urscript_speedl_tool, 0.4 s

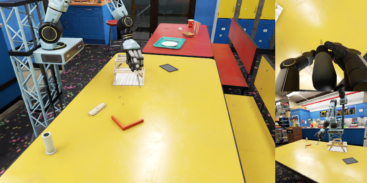R -25 526 1234, 20 89 -41, 48 -45 -75, 25, tips 0 -22 175, 30 17 178, 0 26 177, -30 94 176. Base. Camera 729, 0 49 87, 100 1 0

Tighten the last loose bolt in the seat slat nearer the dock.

speedl(in_tool([-0.091, -0.150, -0.053, 0.56, -0.13, -0.46]), a=5)
rq_move(237)
set_thumb([0.000, 0.000, 0.000])
set_index([0.000, 0.000, 0.000])
set_middle([0.000, 0.000, 0.000])
set_ring([0.000, 0.000, 0.000])
set_base([0.000, 0.000, 0.000])
